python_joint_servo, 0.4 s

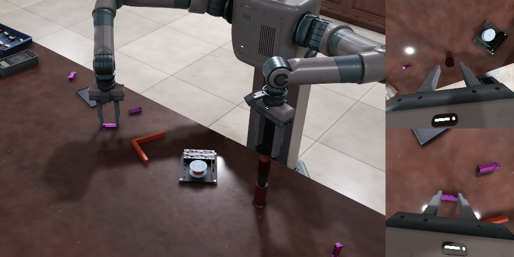R joints 102 46 -124 95 -83 64 6, 624 -332 17, 0 0 -100, -64 77 0, 49. L joints 117 53 -109 99 -74 90 30, 599 352 241, 0 0 -100, -23 -97 0, 61. Torso joints 621. Base. Camera 1709 943 1217, -63 -50 -60, -63 77 2
right.servo_j([1.775, 0.800, -2.164, 1.665, -1.457, 1.112, 0.101])
right.gripper.move(0.049)
left.servo_j([2.035, 0.922, -1.907, 1.730, -1.293, 1.562, 0.526])
left.gripper.move(0.061)
torso.move(0.621)
base.move(0.000, 0.000, 0.000)

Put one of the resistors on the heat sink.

right.servo_j([1.796, 0.807, -2.157, 1.677, -1.447, 1.131, 0.100])
right.gripper.move(0.040)
left.servo_j([2.043, 0.948, -1.917, 1.757, -1.336, 1.548, 0.585])
left.gripper.move(0.030)
